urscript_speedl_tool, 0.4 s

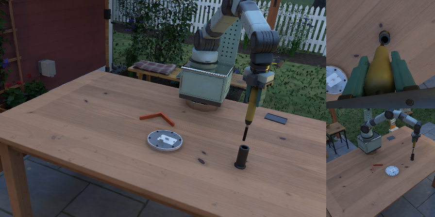R 371 401 943, 11 99 9, 60 1 -80, 35. Camera 696, 4 44 90, 100 -8 0

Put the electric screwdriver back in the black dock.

speedl(in_tool([0.006, 0.017, 0.032, -0.01, 0.00, -0.03]), a=5)
rq_move(254)
